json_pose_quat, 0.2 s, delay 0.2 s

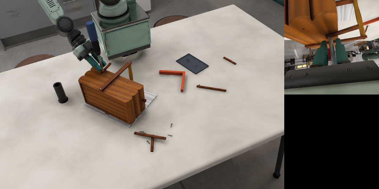R 293 -198 188, 61 41 -68, -56 83 0, 22. Camera 1240 -337 920, -67 22 -70, 39 92 -8
{"arm": {"position": [0.293, -0.198, 0.188], "rotation": [0.383, -0.266, 0.877, 0.118], "gripper": 0.022}}

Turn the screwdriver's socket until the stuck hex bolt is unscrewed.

{"arm": {"position": [0.291, -0.200, 0.188]}}
